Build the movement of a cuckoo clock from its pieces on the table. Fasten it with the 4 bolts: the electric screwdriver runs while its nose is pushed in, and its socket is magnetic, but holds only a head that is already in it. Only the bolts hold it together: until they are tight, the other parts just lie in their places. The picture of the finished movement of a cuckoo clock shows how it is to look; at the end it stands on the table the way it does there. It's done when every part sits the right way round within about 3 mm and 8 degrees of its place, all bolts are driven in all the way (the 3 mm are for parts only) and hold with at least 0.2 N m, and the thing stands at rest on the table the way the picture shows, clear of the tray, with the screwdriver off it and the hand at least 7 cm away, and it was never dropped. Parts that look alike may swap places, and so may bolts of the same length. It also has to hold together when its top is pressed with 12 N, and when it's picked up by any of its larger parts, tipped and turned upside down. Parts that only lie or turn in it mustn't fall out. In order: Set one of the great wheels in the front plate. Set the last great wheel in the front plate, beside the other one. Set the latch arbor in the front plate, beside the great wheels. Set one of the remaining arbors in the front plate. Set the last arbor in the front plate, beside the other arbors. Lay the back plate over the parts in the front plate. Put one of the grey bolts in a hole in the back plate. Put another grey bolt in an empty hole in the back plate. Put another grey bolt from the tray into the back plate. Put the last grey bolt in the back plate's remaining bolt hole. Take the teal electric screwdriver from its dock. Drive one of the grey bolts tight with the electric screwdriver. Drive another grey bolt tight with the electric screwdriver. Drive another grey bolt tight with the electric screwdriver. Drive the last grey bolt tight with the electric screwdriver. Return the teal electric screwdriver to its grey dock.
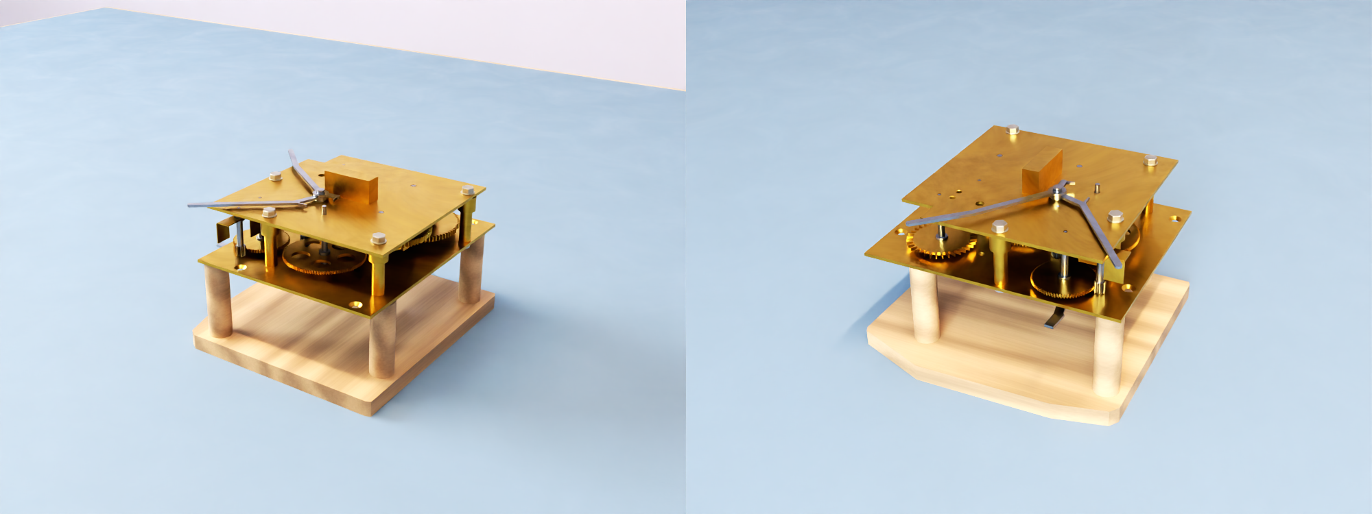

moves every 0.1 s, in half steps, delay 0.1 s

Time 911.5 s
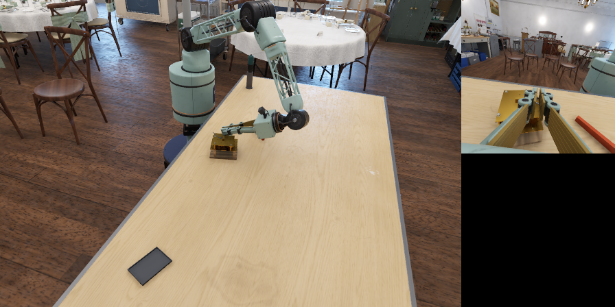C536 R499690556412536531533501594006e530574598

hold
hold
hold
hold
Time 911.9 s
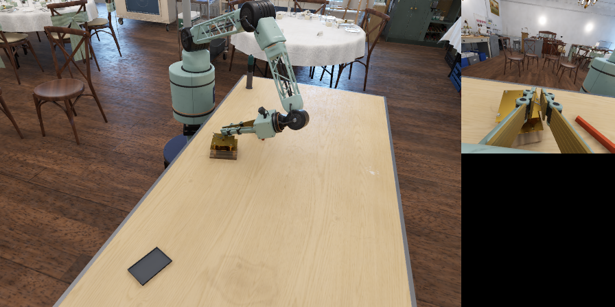C536 R499690556412536531533501594013e530574598

hold
hold
hold
hold
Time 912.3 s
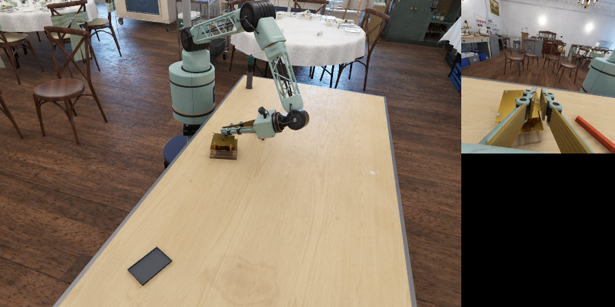C536 R499690556412536531533501594013e530574598

hold
hold
hold
hold
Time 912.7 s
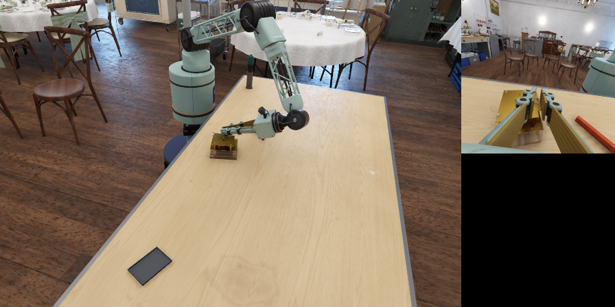C536 R499690556412536531533501594013e530574598

hold
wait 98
R500500500500500500540
R500488500502498499540
R500472500502498496540
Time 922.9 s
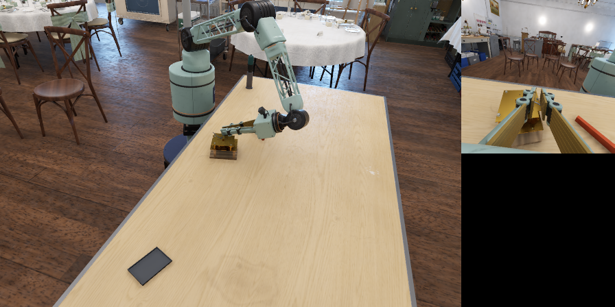C536 R499690556412536531533501594013e530573599

R500468500506494485540
R500480500513490471531
R500488500518484462500
R502492499520480452500
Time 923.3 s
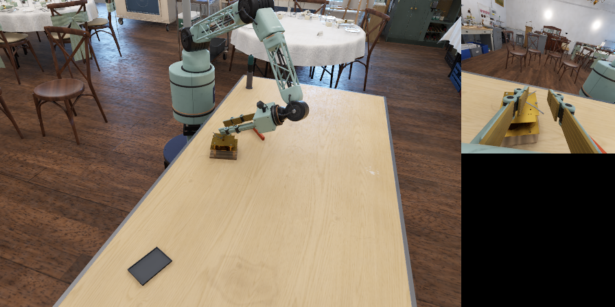C536 R499685556416546528526490596064e526560603

R503490500520476446500
R502490499519472445500
R502490499516468445500
R502490499515466446500
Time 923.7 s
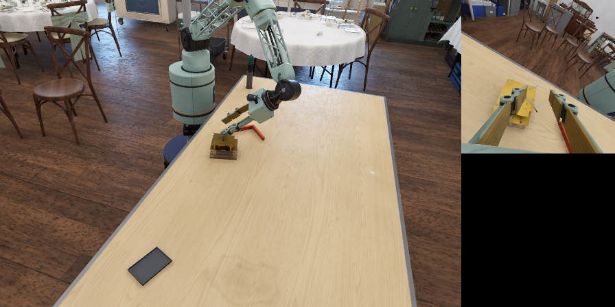C536 R499684556432570522499469595064e514539611

R502490499512464446500
R502492499508462447500
R500488500503460448500
R502490499502458449500
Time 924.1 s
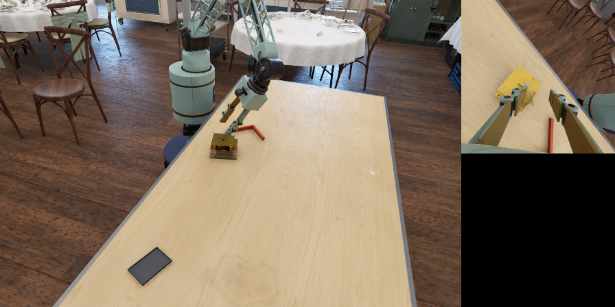C536 R500682556457590513459468586064e498521621

R502490499500458453500
R500490497497460456500
R500490500495464463500
R500490500493470467500
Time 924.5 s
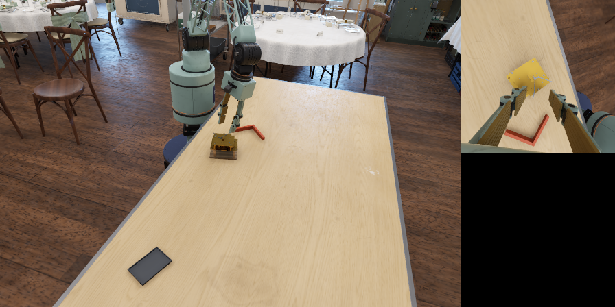C536 R500681556485599503427487567064e484510629

R502492499495478475500
hold
hold
hold
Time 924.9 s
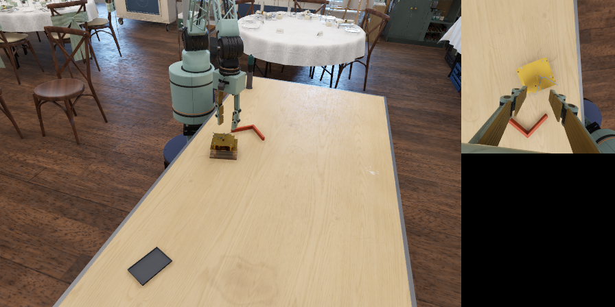C536 R500680556499600499417499556064e479507631

hold
hold
B498495500
B494485500
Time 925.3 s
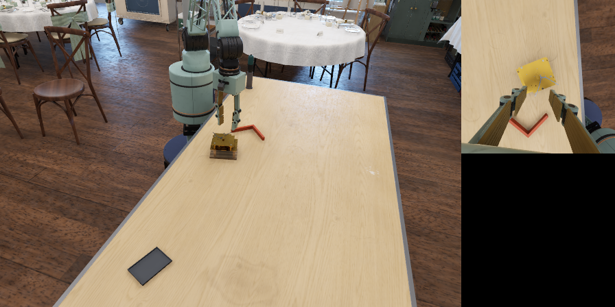C536 R500680556499600500418499557064e479507630

B488474500
B483464500
B480455500
R502502499502500499500 B477448500
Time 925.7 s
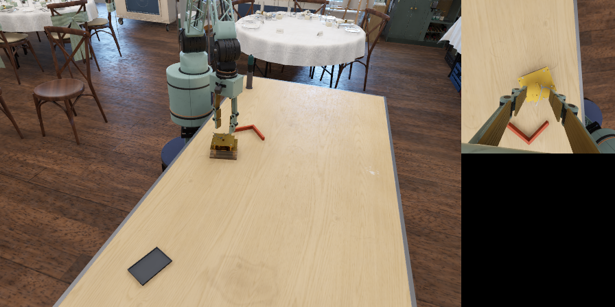C536 R496679543499600499418499557064e474507615

B474444500
B473442501
B474442501
B475444500
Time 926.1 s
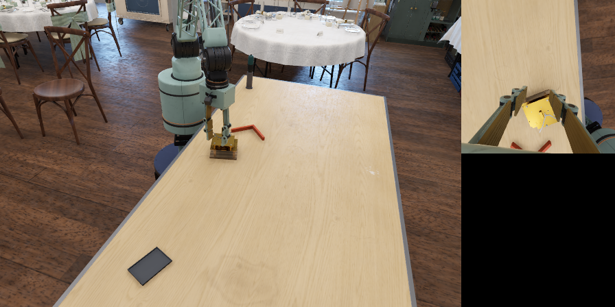C536 R487680517499600500418500557064e464507589

B477449500
B480456500
B484465500
B489475500
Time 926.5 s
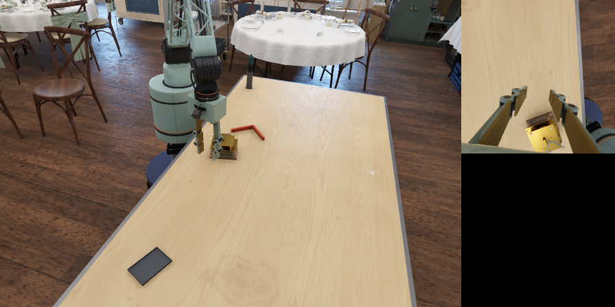C536 R479680495499600500418499557064e457507568

B494485500
hold
hold
hold
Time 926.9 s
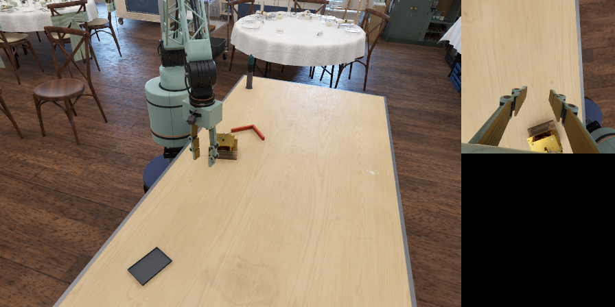C536 R477680489499600500418499557064e456507564

hold
hold
hold
hold
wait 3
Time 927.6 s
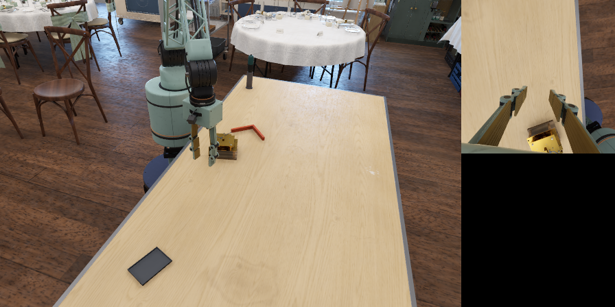C536 R477680489499600500418499557064e456507565

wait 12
R502492506
R505476522
R509456539
R512438555
R516426562
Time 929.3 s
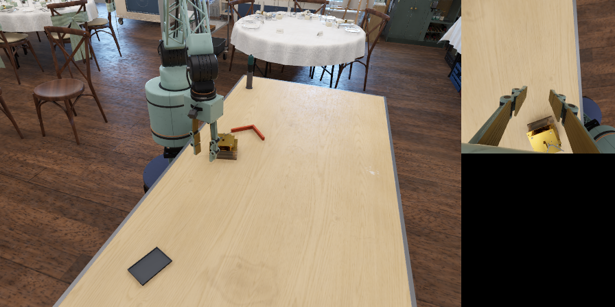C536 R479673495499600499418500557064e455500574

R516420570
R516420570
R516420570
R516422570
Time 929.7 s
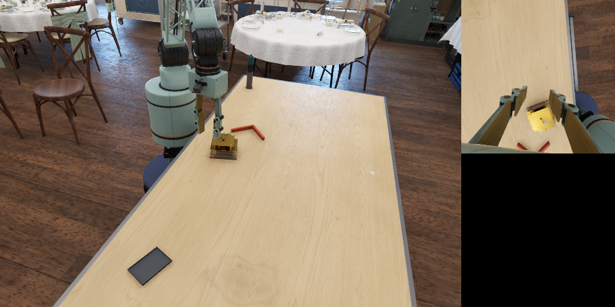C536 R482656510499600498418501557064e453489594

R519428576
R521440581
R522454591
R523468596
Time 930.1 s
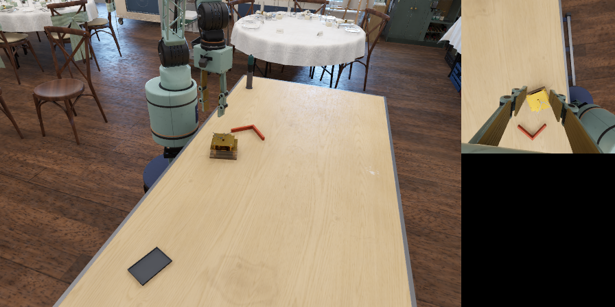C536 R487641527499600497418501557064e449481614

R525482602
R525492604
R526498606
R525500604
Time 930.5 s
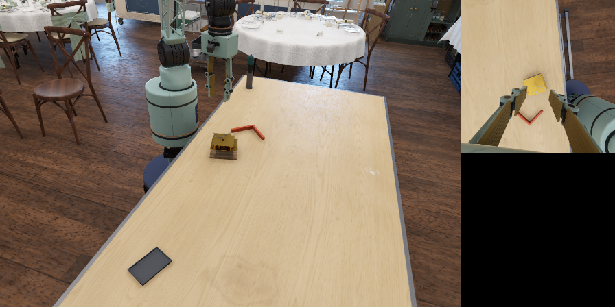C536 R492637549498600497418500557064e446477630

R528500605
R526500606
R525502604
R523502606
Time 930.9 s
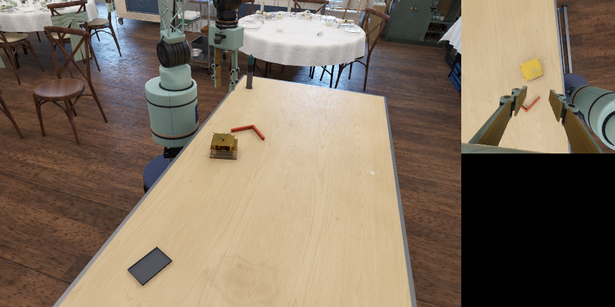C536 R498637571498600497418500557064e442474643

R525500604
R526498603
R526498603
R526498603
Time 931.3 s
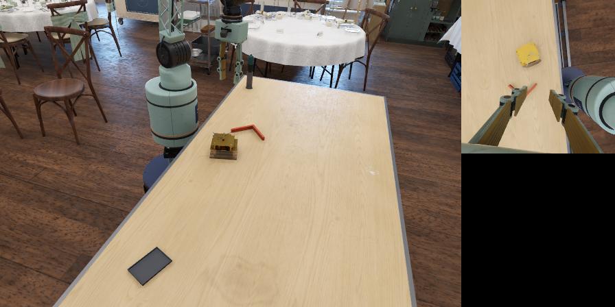C536 R503637594498600496418500557064e437473653

R525502599
R524502597
R523502596
R521502594
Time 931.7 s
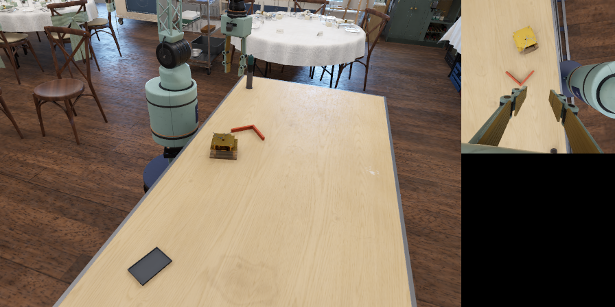C536 R509637615498600495418501557064e432473658

R522502591
R520500590
R522500589
R522502589
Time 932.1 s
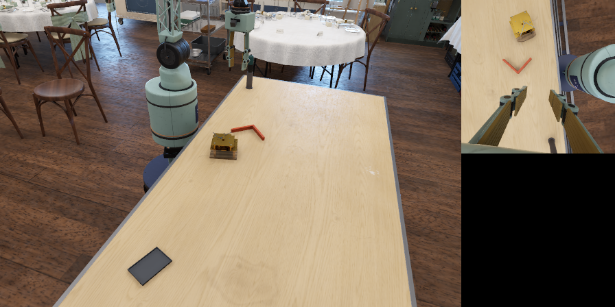C536 R513637634498600495418501557064e430473659

R522502589
R520502590
R523502593
R523502593
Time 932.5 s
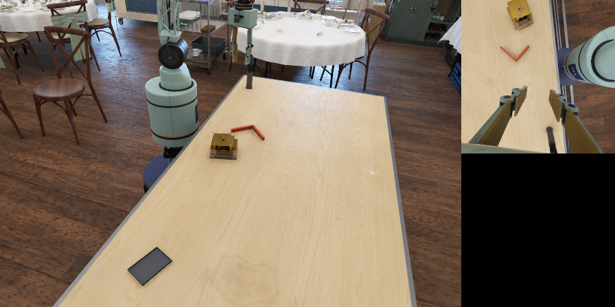C536 R518638653499600495418502557064e432473660

R521502594
R524502597
R527502600
R528502605
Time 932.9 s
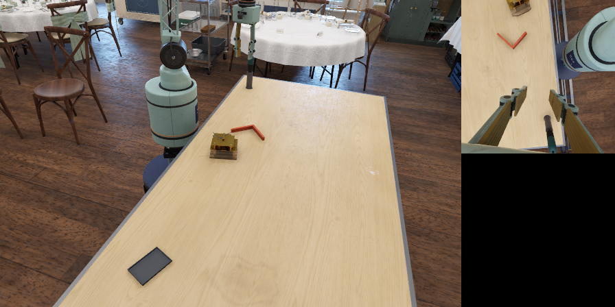C536 R524638674499600495418502557064e439473662

R526504606
R524508607
R526510606
R525512604
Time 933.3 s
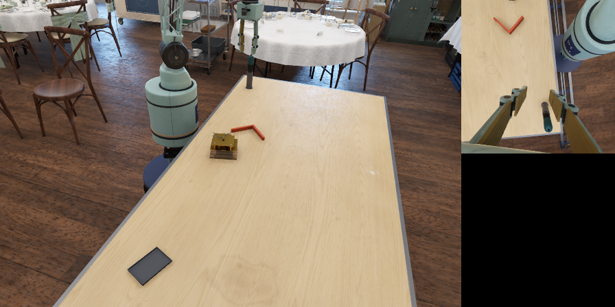C536 R529639696500600495418502557064e449475669

R523516603
R524518600
R521518594
R517518580
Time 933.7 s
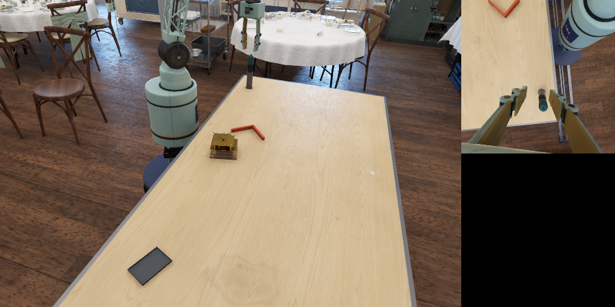C536 R535642718500600496418502557064e460477679

R513522559
R508520535
R506510516
hold
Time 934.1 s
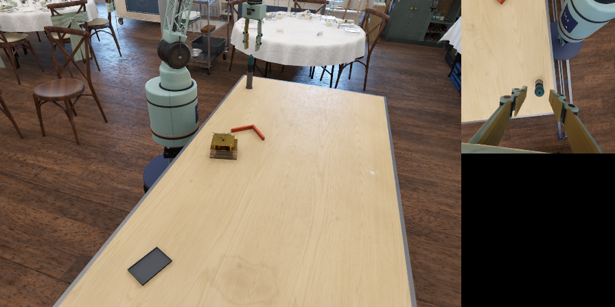C536 R537646729499600497418501557064e466479684

hold
hold
hold
hold
